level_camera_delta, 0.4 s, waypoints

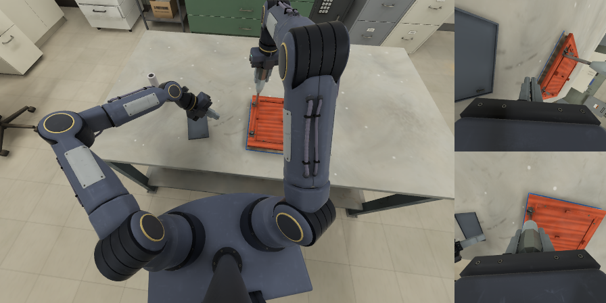R 139 488 579, -1 100 0, 99 1 14, 34. L -49 610 489, 69 72 10, 67 -69 28, 2. Base. Camera 686, 0 89 45, 100 0 0

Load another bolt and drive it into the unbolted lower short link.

R499504499500500500467 L526493516460464469499 B500500500
